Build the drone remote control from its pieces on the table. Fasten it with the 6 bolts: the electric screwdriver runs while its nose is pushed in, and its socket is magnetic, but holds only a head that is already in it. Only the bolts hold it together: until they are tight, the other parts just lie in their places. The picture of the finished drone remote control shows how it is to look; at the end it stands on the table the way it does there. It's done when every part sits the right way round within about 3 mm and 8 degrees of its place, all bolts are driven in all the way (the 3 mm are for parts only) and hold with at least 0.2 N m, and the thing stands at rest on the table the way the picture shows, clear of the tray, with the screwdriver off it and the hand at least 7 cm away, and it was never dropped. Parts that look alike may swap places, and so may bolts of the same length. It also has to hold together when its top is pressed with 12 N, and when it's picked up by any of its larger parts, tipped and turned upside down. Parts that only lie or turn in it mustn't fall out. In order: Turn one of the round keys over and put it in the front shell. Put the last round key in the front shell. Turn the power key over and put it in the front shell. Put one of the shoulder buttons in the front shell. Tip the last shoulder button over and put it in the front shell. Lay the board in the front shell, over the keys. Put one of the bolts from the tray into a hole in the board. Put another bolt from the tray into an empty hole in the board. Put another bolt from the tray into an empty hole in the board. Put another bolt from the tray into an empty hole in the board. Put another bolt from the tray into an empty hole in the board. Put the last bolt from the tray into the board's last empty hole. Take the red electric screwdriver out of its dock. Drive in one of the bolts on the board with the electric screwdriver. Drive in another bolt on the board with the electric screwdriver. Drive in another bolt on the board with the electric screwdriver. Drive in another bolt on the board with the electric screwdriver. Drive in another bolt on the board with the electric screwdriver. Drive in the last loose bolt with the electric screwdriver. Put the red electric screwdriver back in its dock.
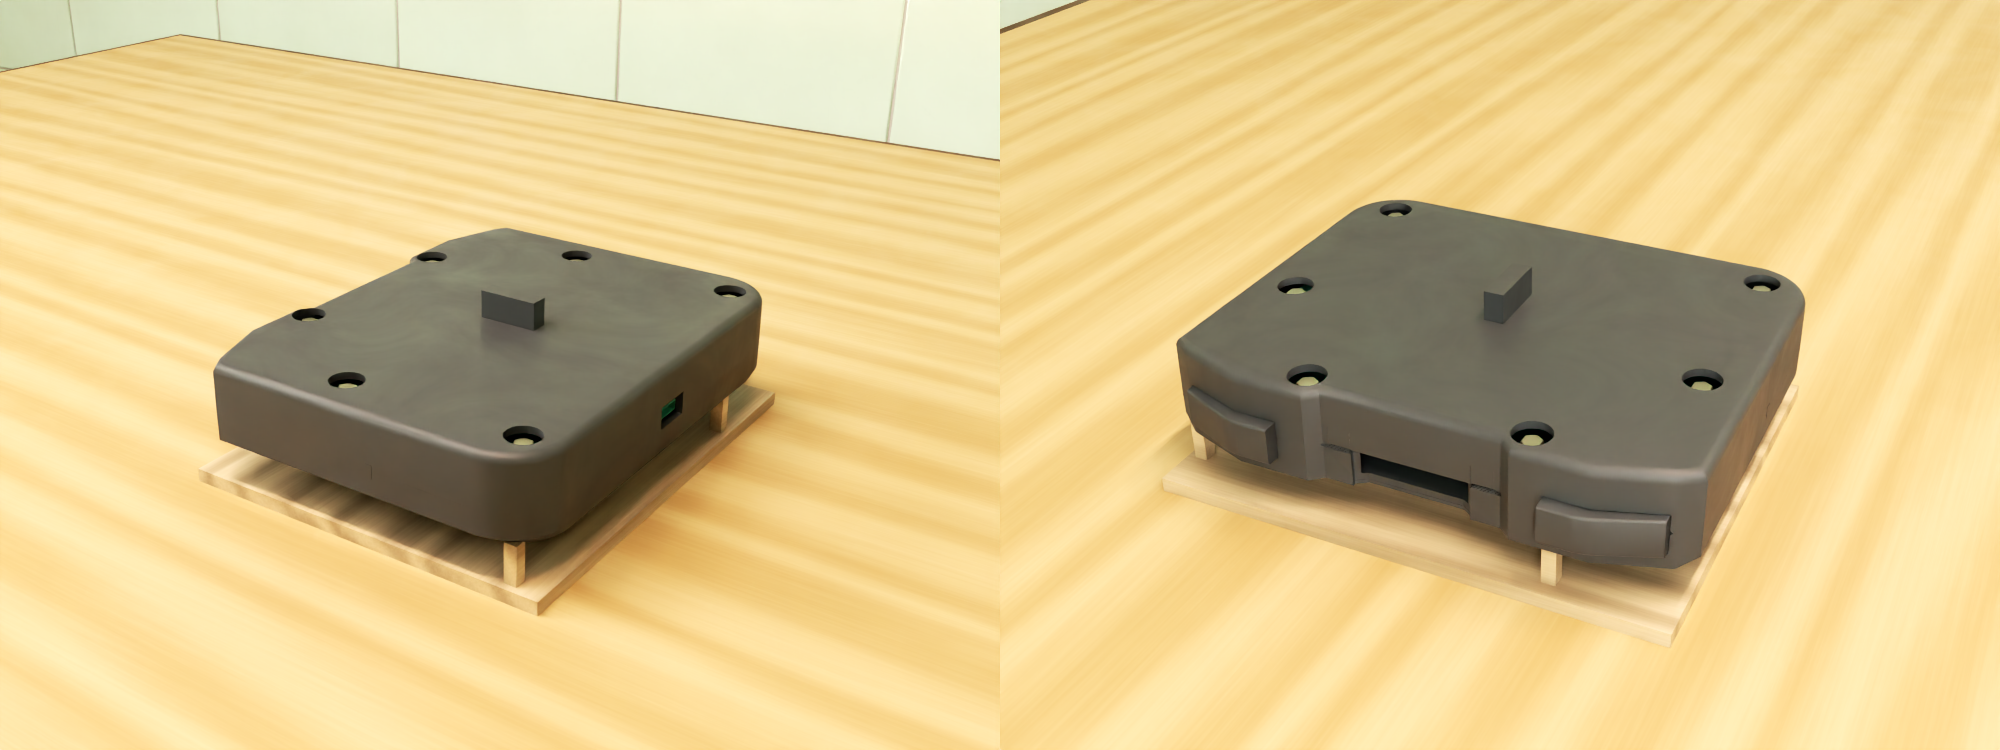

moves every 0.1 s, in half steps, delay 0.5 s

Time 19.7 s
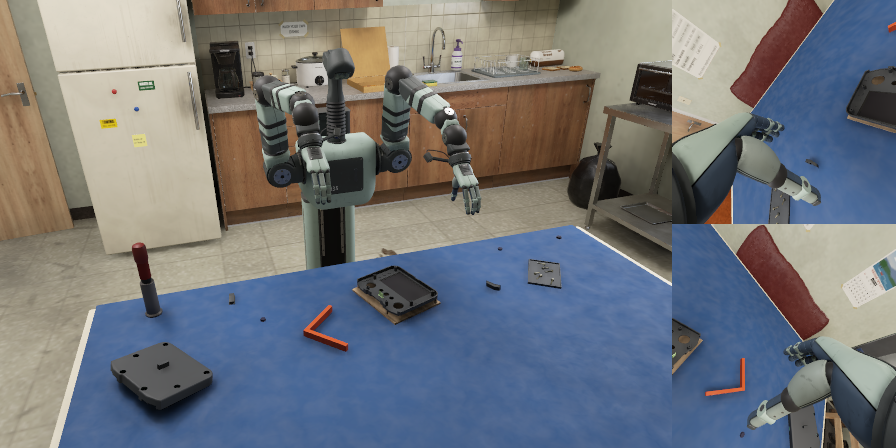C526 R486620545500600500526501403081t513490603i518589604m503589605r489590602e445572633 L587649581500600500474500596081t513510603i518411604m503411605r489410602e548572661

R499498502 L499498502
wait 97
E501506
E503524
E505545
E506553
E505540
hold
hold
hold
hold
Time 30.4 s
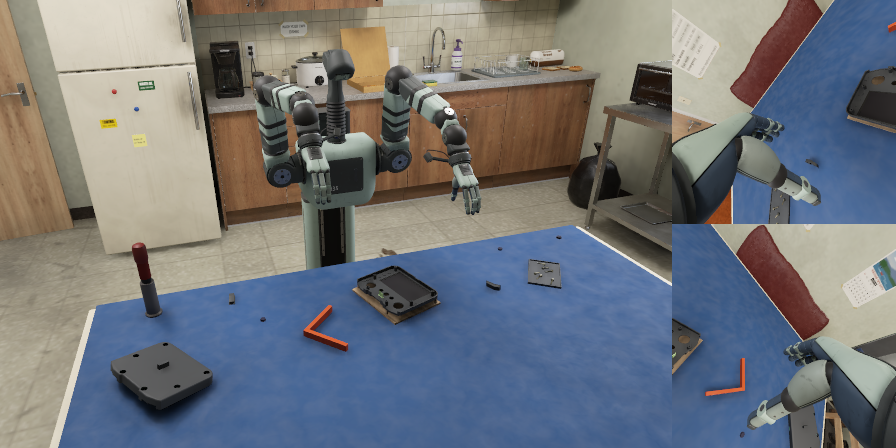C526 R486620545500600501526501403081t513490603i518589604m503589605r489590602e445572633 L587649581500600500474500596081t513510603i518411604m503411605r489410602e548572661

hold
hold
hold
hold
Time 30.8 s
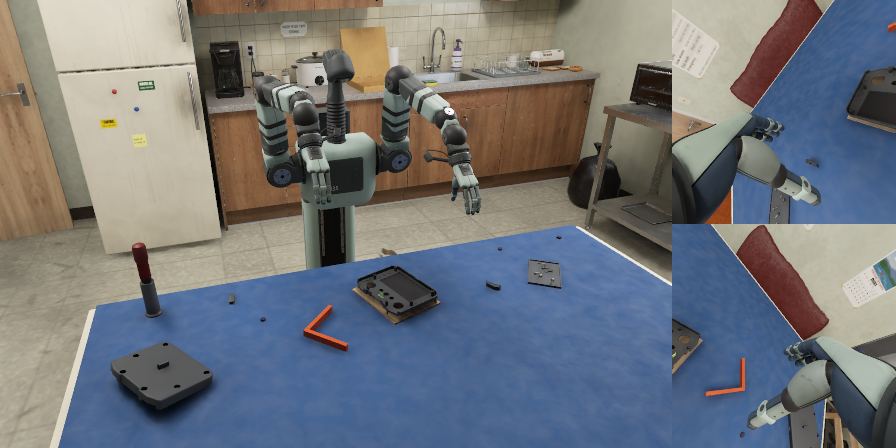C526 R486620545500600500526501403081t513490603i518589604m503589605r489590602e445572633 L587649581500600500474500596081t513510603i518411604m503411605r489410602e548572661

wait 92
Rm500498500
Ri498500500m500483498r500489501
Ri496500500m500460486r500467495
Ri495500500m501452466r501448474
Rm502465461r502455458
Rm502485470r502476459
hold
hold
Rr500500497
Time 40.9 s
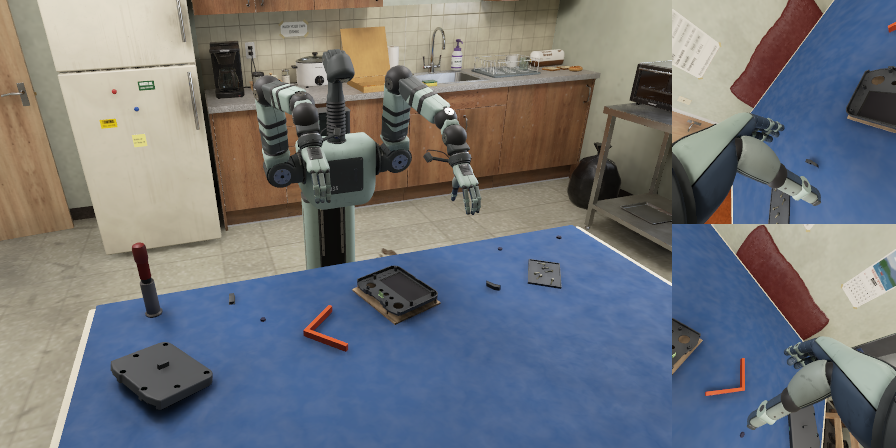C526 R486620545500600501526501403078t513490603i516589604m503572603r489578603e445572633 L587649581500600500474500596081t513510603i518411604m503411605r489410602e548572661

hold
hold
hold
hold
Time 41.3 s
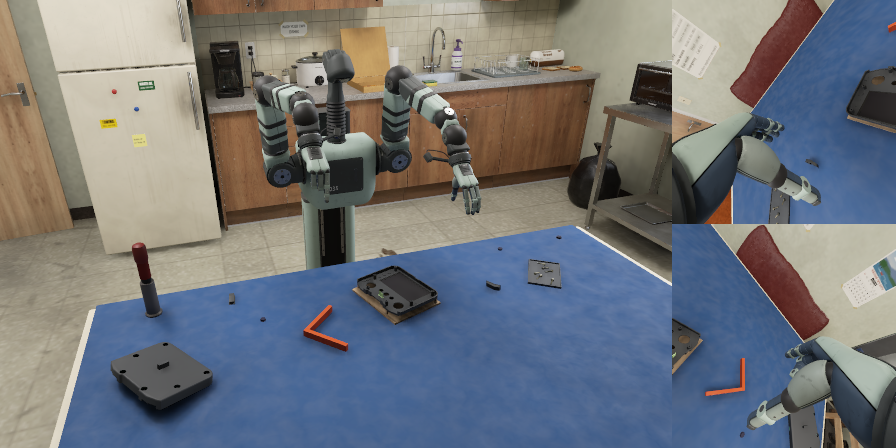C526 R486620545500600500526501403060t513489603i513587604m505537564r492533559e445572633 L587649581500600500474500596081t513510603i518411604m503411605r489410602e548572661

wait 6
R497506501t500502501i500497501 L502496507e495502496
R496520501t500506501i500494500 L506490519e480502496
R489536501t500508500i500491496 L513484532e466504493
R479552499498500499500t500511496i500490491 L522476547e465504493
R468564496t500510494i500490488 L530472562e470504496
R456576494498500499500t500507494i500490490 L536470575e477502499
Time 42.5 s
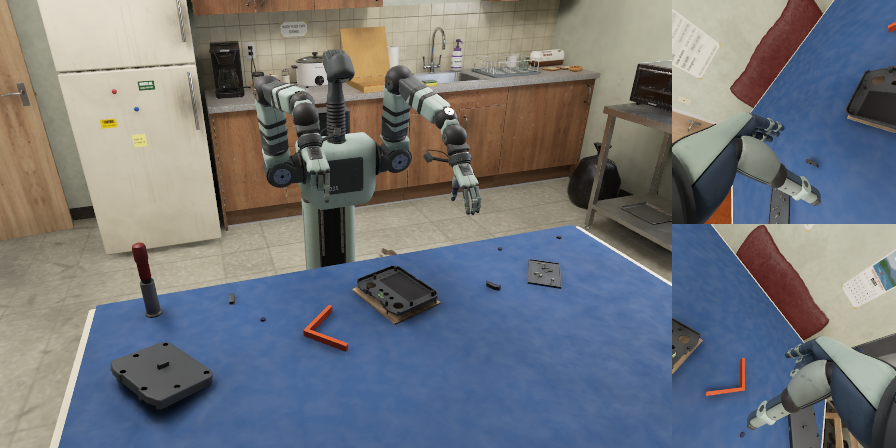C526 R486621545500600500526500403060t513489603i513587604m505537563r492533556e445572633 L587649581500600500474500596081t513510603i518411604m503411605r489410602e548572661

R448582491498500499500i501490494 L536476577e489502501
R446580491498500499500i501491497 L532490569e499500502
R446578491498500499500t498494491i500498499 L525502552500500500500
R446576491498500499500t499498488i500497500 L515512530
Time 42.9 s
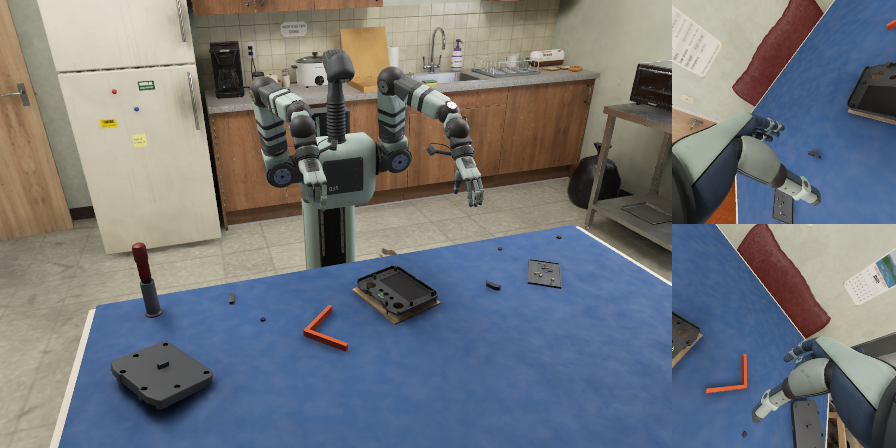C526 R483630544500600500526500403044t512499603i513575599m505537563r492533556e442573632 L591645589500600500474500596081t513510603i518411604m503411605r489410602e542573660

R446576493496500499500t500504491 L508514515
R444578490t500508494 L502508507
R444580490t501511496
R446580491498500499500t500501500i500498500
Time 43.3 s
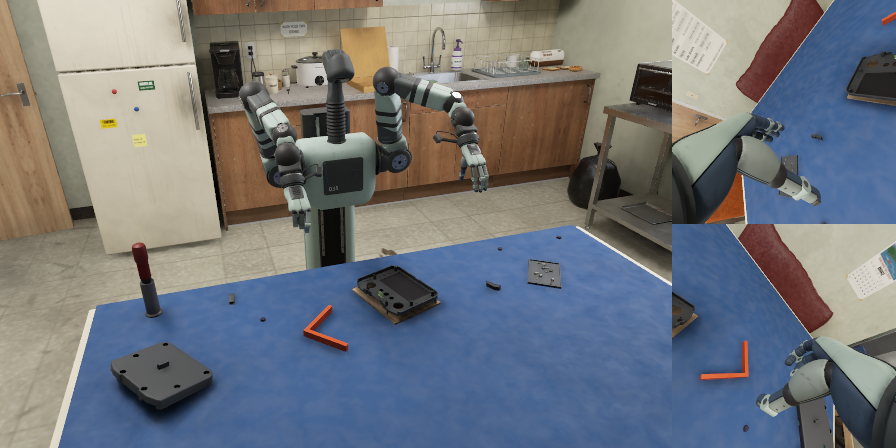C526 R472648542500600499526499403030t513507602i514563591m505537563r492533556e435575627 L598641604500600500474500596081t513510603i518411604m503411605r489410602e538573661

R448580491t500502499i501495499m500500498r500501498
R451580490498500499500t500503499i501493498m500500497r500500497
R453582491t500506498
R454582493497500501500t500506499m500500497r500500498
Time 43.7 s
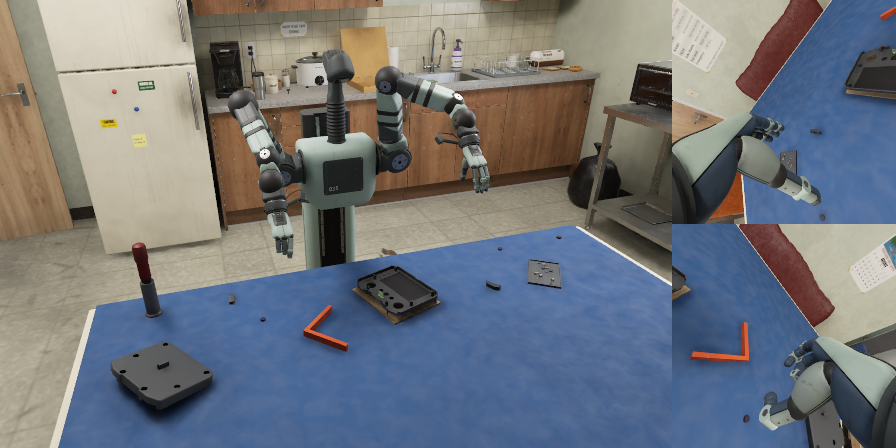C526 R460666539501600497526497403026t513511591i514561592m505537563r492533556e427580621 L600643607500600500474500596081t513510603i518411604m503411605r489410602e540573662

R459578495t501502501i499506502m500500502r500500502
R470570496498500499500t501500501i499506502
R477556499
R485538499t500499500
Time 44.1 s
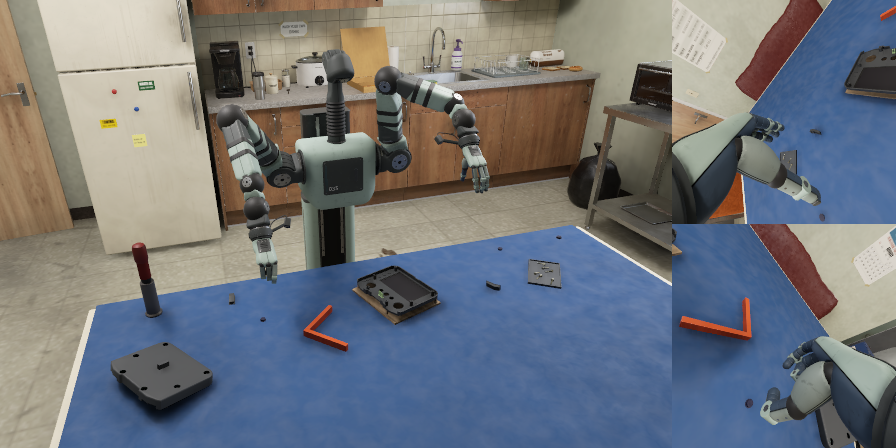C526 R448684536501600496526496403018t513515590i515556590m505537560r492534554e420588612 L600643607500600500474500596081t513510603i518411604m503411605r489410602e540573662

R495522503
R499510502
hold
hold
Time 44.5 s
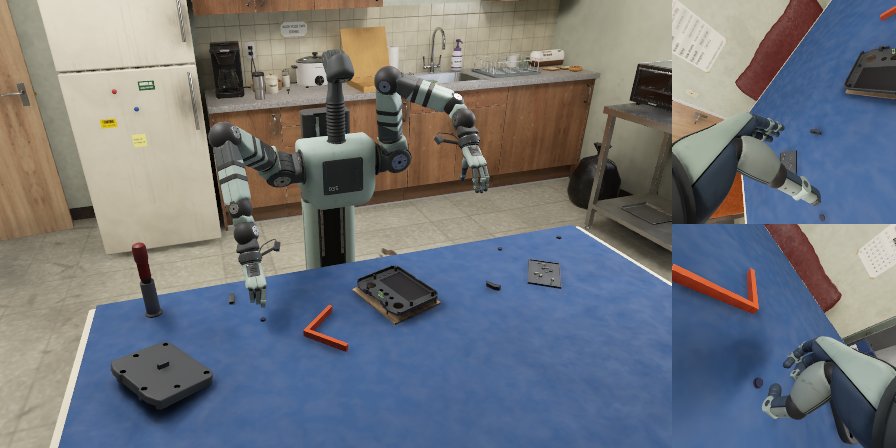C526 R440701535501600495526495404017t514519591i514560592m505537561r492534555e414599604 L599643607500600500474500596081t513510603i518411604m503411605r489410602e540573662

hold
hold
hold
hold
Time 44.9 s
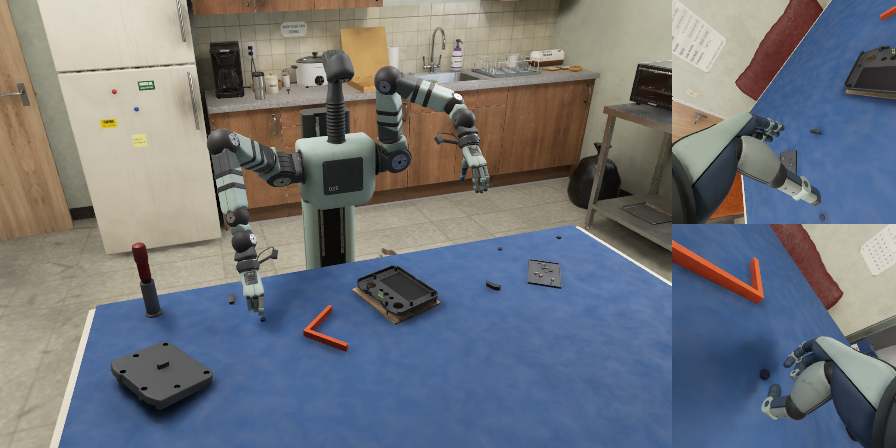C526 R439706535501600495526495404018t514518591i514560592m505537562r492534555e413603601 L599643607500600500474500596081t513510603i518411604m503411605r489410602e540573662

L501500503
hold
R501498503
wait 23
R499498502501500498500
R498498499503500490500
R496498499506500481500
R496500499511500474500
R495500496512500470500
R495500496512500470500
R495500496510498470500
R497500497510498470500
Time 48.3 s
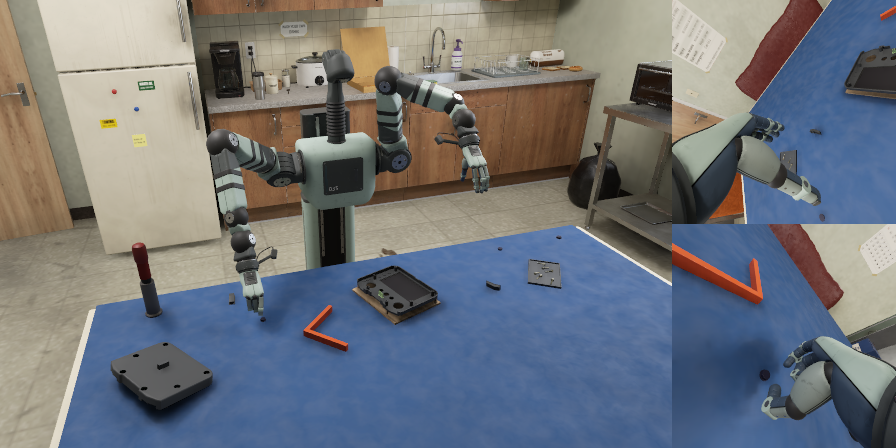C526 R439705535504600496526495403018t514518591i514560592m505537562r492534555e412604602 L600644607500600500474500596081t513510603i518411604m503411605r489410602e540573662

R497502497511500472500
R497502495507500479500
R497502497504500487500
hold
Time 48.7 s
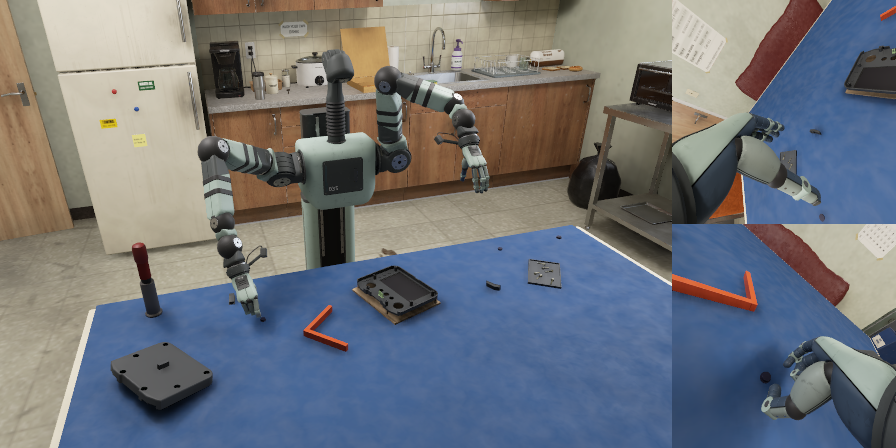C526 R438706534525597505525498403018t514518591i514560592m505537562r492534555e404610603 L599643607500600500474500596081t513510603i518411604m503411605r489410602e540573662

R501498503501500498500
hold
hold
hold
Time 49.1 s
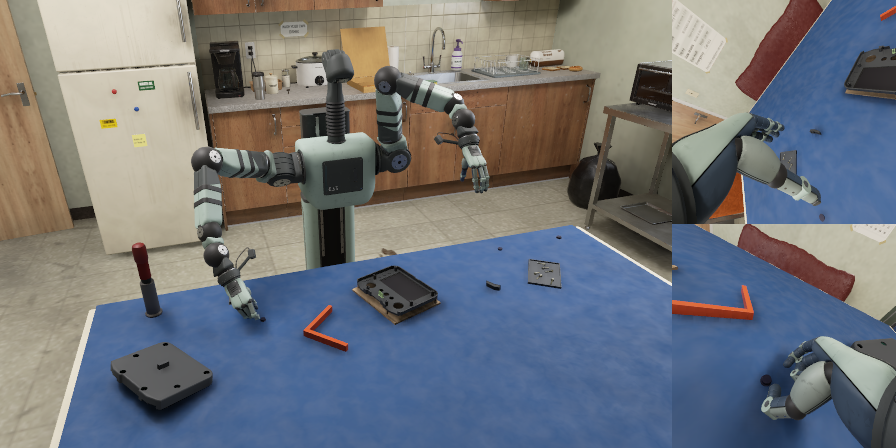C526 R438706533544589512526500403018t514518591i514560592m505537562r492534555e398618603 L599643607500600500474500596081t513510603i518411604m503411605r489410602e540573662

hold
hold
hold
hold
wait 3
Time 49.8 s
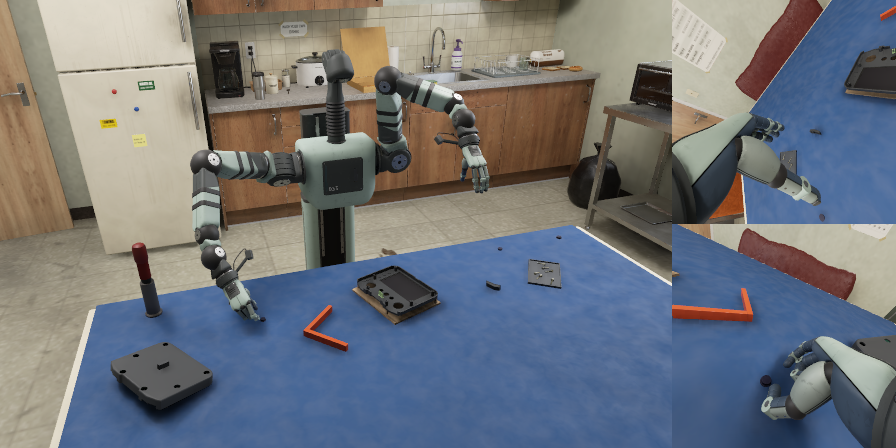C526 R438707533547588513526501403018t514518591i514560592m505537562r492534555e398619603 L599643607500600500474500596081t513510603i518411604m503411605r489410602e540573662

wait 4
Rt500501500i500498500
R503500503t501504500i501496500
R507504504t500503499i500497499
R509506505t501505498i501496498m500500498r500500498
R509506505t500506498i501494498m500500497
R509504505r500500497
R509504505t500504499m500500497
R509506505t500503500i500498500m500500497r500500498
R505508504t500498502i499503502m500500504r500500503
R503510503m500500504
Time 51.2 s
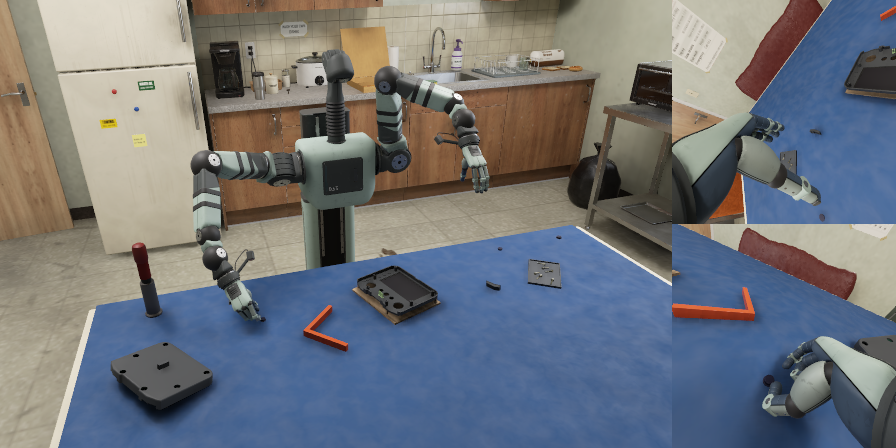C526 R439708533547588513526501403013t514521590i514557591m505537562r492534555e398620603 L599643607500600500474500596081t513510603i518411604m503411605r489410602e540573662

R503510503m500500505
R505510504t500498501
R503506503
R501504503
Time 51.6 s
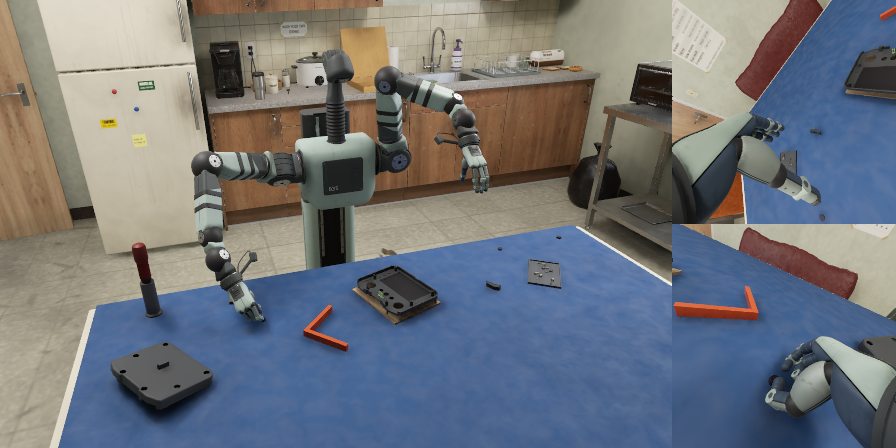C526 R440709534547588513526501403005t514527588i515552590m505537558r492534552e399620602 L599643607500600500474500596081t513510603i518411604m503411605r489410602e540573662

R502504501
R502502501
R501498503
hold
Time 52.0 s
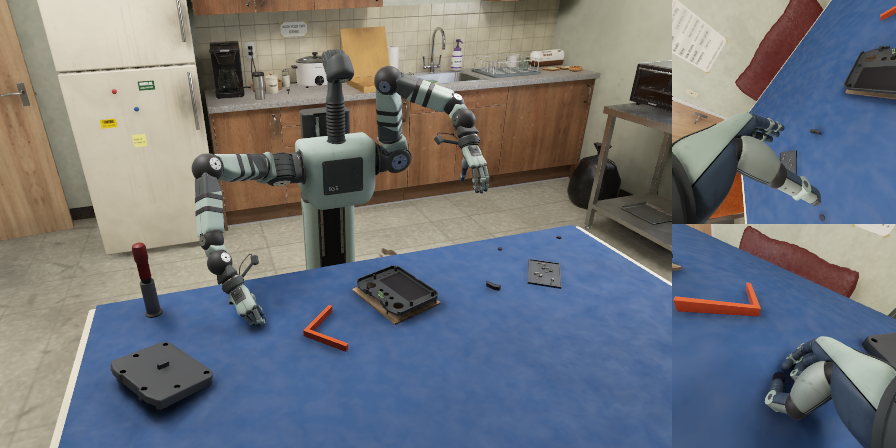C526 R441712534546588513526501403009t514525590i514555592m506537562r492534555e399622601 L599643607500600500474500596081t513510603i518411604m503411605r489410602e540573662

hold
hold
hold
hold
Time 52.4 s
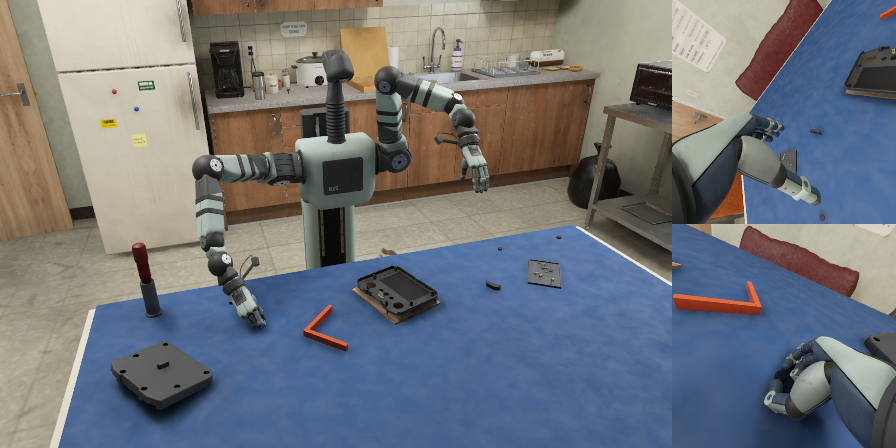C526 R441713534547588513526501403009t515524591i514555592m506537563r492534555e399623601 L599643607500600500474500596081t513510603i518411604m503411605r489410602e540573662

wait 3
Rt500503500i500497500
Rt500505500i501495500
hold
Ri501495500
Rt500498499i500499499
Rt500500498i500498498m500500498r500500499
R501500503m500500497r500500498
Rt500502499i500498499
Rm500500497r500500498
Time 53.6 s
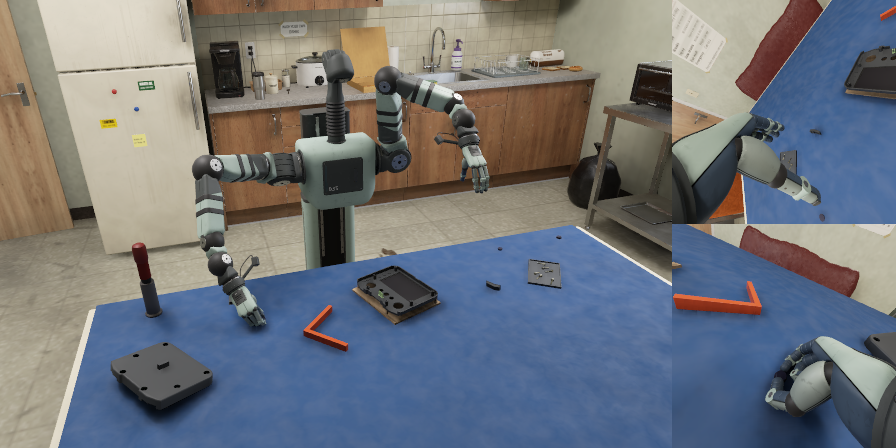C526 R441713534546588513526501403005t515527591i515552592m506537563r492534555e399623601 L599643607500600500474500596081t513510603i518411604m503411605r489410602e540573662

Rm500500497r500500498
hold
Rr500501498
hold
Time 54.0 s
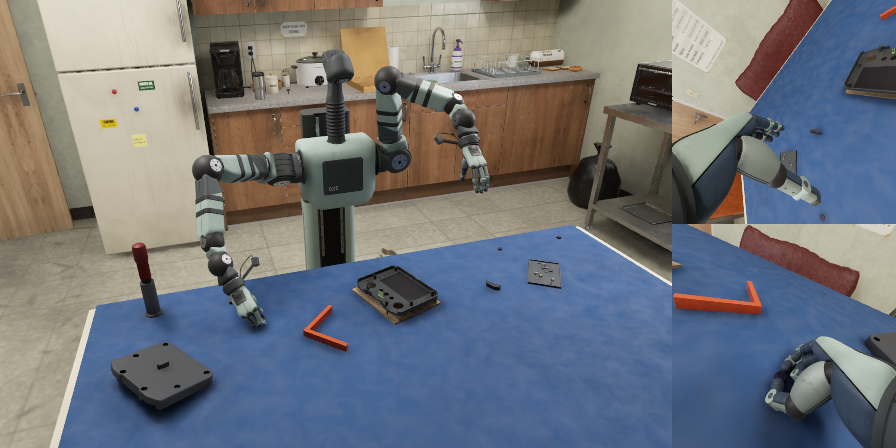C526 R441713534546588513526501403005t515526590i515551591m506537561r492534554e399623601 L599643607500600500474500596081t513510603i518411604m503411605r489410602e540573662

R500496500
R500490500499500502500
R502484501498500508500
R504486501496500520500
R503492503496498530500
R501494503495498536500
R501494503494498538500
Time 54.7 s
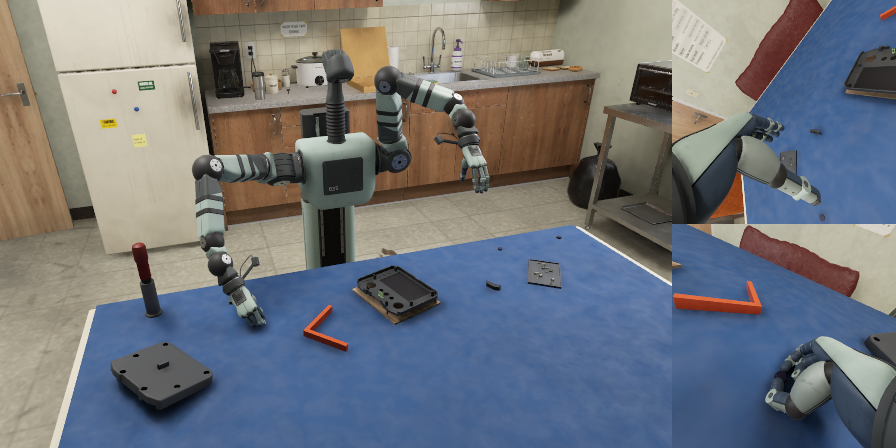C526 R441713534546588513526501403005t515526590i515551591m506537557r492535551e399623601 L599643607500600500474500596081t513510603i518411604m503411605r489410602e540573662

R501494503494500538500
R501496503494500538500
R501496503494498538500
R503496503494498538500
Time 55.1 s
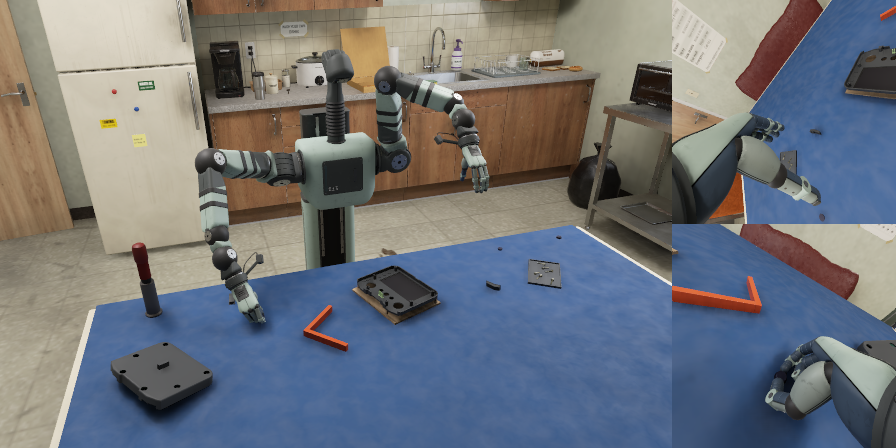C526 R441711533534593511526502403005t515526590i515551591m506537557r492535551e403616600 L599643607500600500474500596081t513510603i518411604m503411605r489410602e540573662

R503498503494500538500
R503498503495500536500
R502498501495498536500
R501500503494498538500
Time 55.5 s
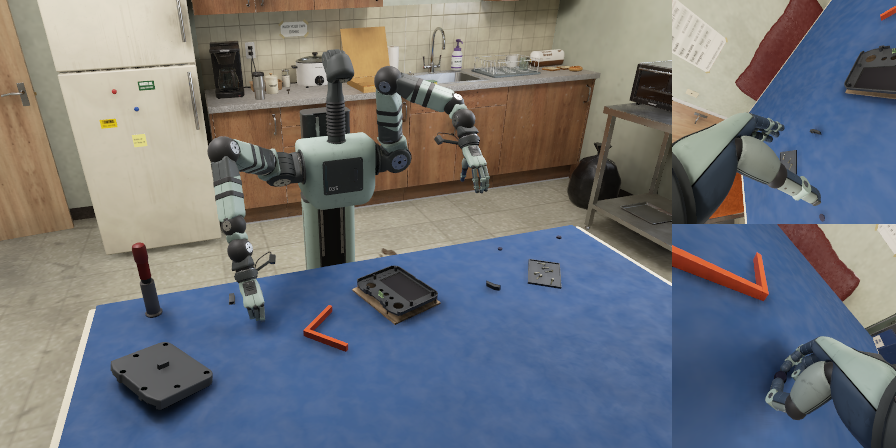C526 R440710533506600507526505403005t515526590i515551591m506537557r492535551e415607597 L599643607500600500474500596081t513510603i518411604m503411605r489410602e540573662

R501500503494500538500
R502498501494500538500
R502498501494498538500
R501500503494498538500
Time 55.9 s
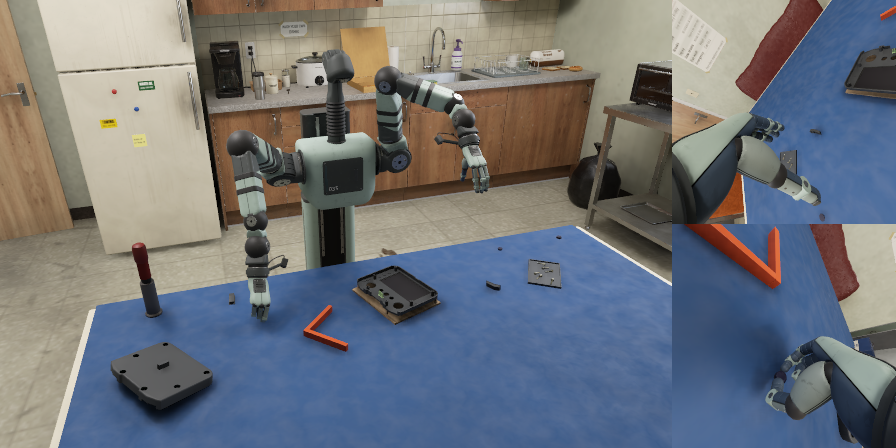C526 R439710533478597502525508403005t515526590i515551591m506537557r492535551e430603594 L600643607500600500474500596081t513510603i518411604m503411605r489410602e540573662

R499502502494500538500
R499502502495500536500
R499502502495498536500
R497502501494498532500
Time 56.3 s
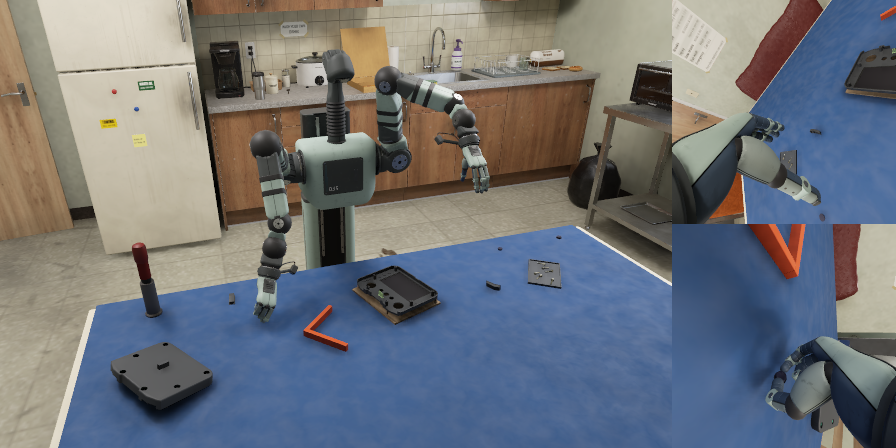C526 R439710533451587498523510403005t515526590i515551591m506537557r492535551e448603592 L600643607500600500474500596081t513510603i518411604m503411605r489410602e540573662

R499504502495500522500
R501504503498500512500
R501504503
R499500502499500502500
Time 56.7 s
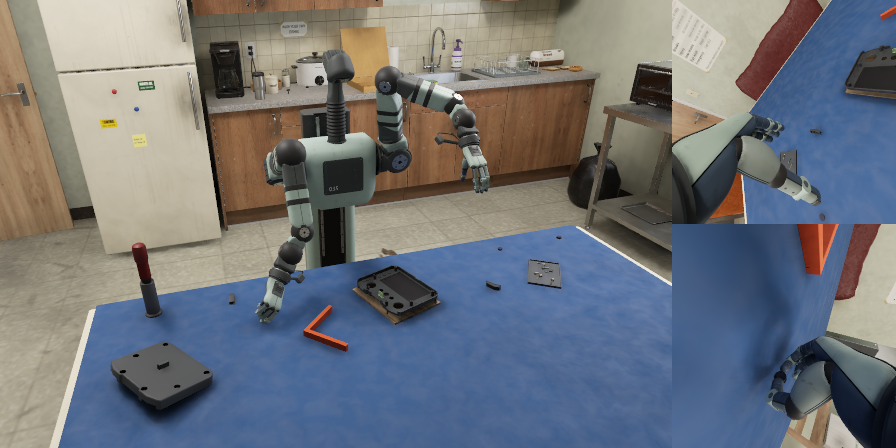C526 R438710533429570494520512403005t515526590i515551591m506537557r492535551e464610591 L600644607500600500474500596081t513510603i518411604m503411605r489410602e540573662

hold
hold
hold
hold
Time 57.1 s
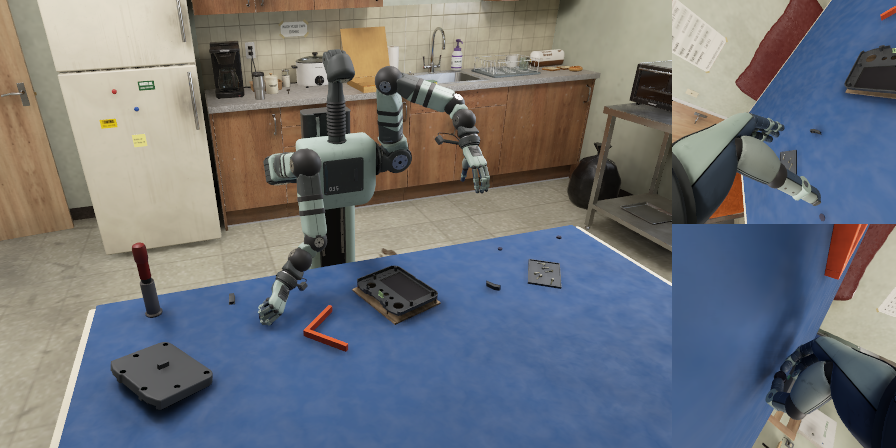C526 R438710533418556491519513403005t515526590i515551591m506537557r492535551e473617590 L600644607500600500474500596081t513510603i518411604m503411605r489410602e540573662

hold
R499500502
hold
R502502501
R502504501
R501504503
R501502503
R501502503t501502500
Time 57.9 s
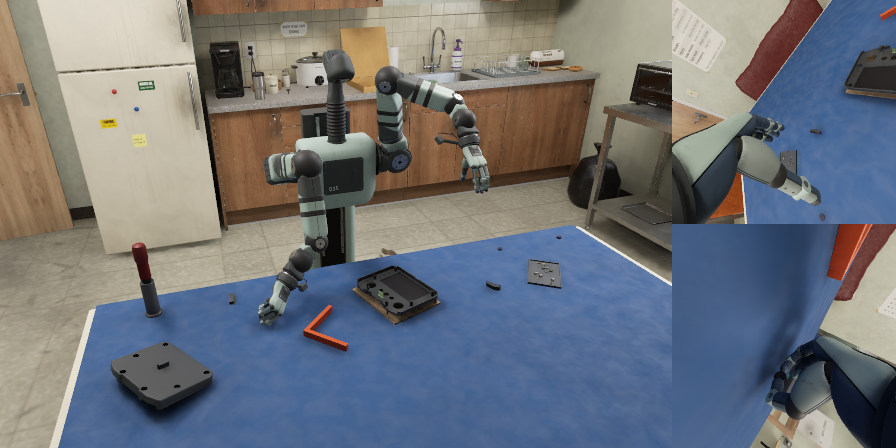C526 R438711533417556491519513403005t515526590i515551591m506537557r492535551e474618590 L600644607500600500474500596081t513510603i518411604m503411605r489410602e540573662

R497498501
hold
hold
hold
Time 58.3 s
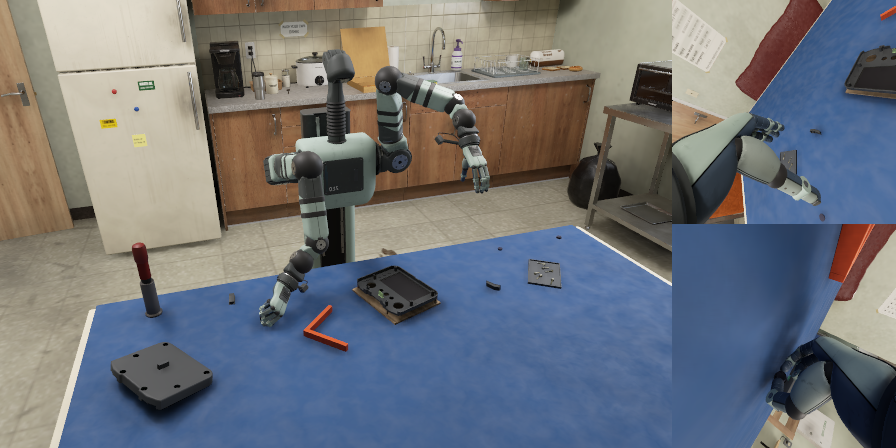C526 R438711533417555491519513403005t514526590i515551591m506537557r492535551e474619590 L600644607500600500474500596081t513510603i518411604m503411605r489410602e540573662

hold
hold
hold
hold
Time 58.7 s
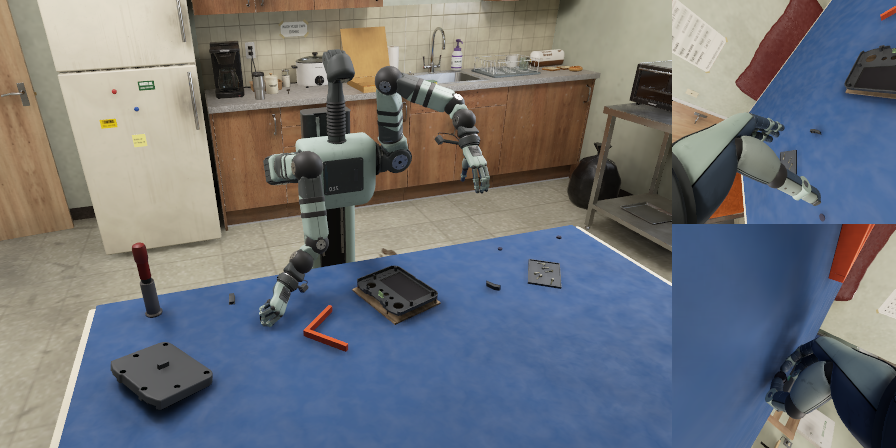C526 R438711533417556491519513403005t515526591i515551591m506537557r492535551e474619590 L600644607500600500474500596081t513510603i518411604m503411605r489410602e540573662

hold
R501498503
R503498503
R505498504t500501500i500499500
R508496502t500499500i500501500
R510494503
R511492504t500498500i500502500
R511488504t499496500i499504500m500500502r500500501
R512484502t499494500i499507500m500500503r500499503
